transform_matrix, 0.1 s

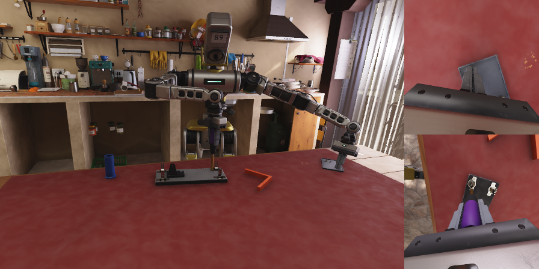R 430 -26 918, 0 0 -100, 82 57 0, 30. L 381 615 779, 24 -34 -91, -82 -57 0, 2. Base. Camera 1499 -140 1274, -96 6 -29, 5 100 3
right matrix: -0.572 0.820 0.001 0.430 0.820 0.572 -0.003 -0.026 -0.003 -0.001 -1.000 0.918; gripper: 0.030
left matrix: 0.520 -0.821 0.237 0.381 -0.748 -0.571 -0.339 0.615 0.413 -0.001 -0.911 0.779; gripper: 0.002
base: 0.000 0.000 0.000

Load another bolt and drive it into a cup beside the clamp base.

right matrix: -0.572 0.820 0.006 0.429 0.820 0.572 0.004 -0.026 0.000 0.007 -1.000 0.918; gripper: 0.000
left matrix: 0.520 -0.821 0.236 0.382 -0.747 -0.571 -0.339 0.614 0.413 0.000 -0.911 0.795; gripper: 0.000
